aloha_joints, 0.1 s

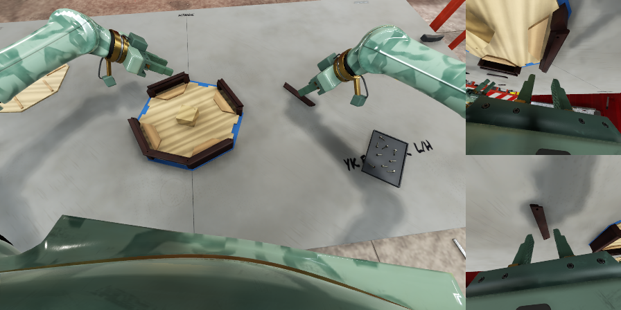R joints 81 39 -81 85 95 -64 12, 630 -157 51, 32 38 -87, -76 65 0, 40. L joints 65 57 -59 88 109 -57 -18, 620 272 84, 44 -55 -71, 78 63 -1, 34. Torso joints 239. Base. Camera 170 8 491, 43 6 -90, 14 -99 0
[1.136, 0.989, -1.029, 1.540, 1.901, -0.994, -0.317, 0.31, 1.420, 0.687, -1.409, 1.477, 1.652, -1.120, 0.205, 0.37, 0.239, 0.000, 0.000, 0.000]

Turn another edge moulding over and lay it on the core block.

[1.136, 0.989, -1.029, 1.540, 1.901, -0.994, -0.317, 0.31, 1.391, 0.678, -1.410, 1.456, 1.627, -1.090, 0.183, 0.37, 0.239, 0.000, 0.000, 0.000]
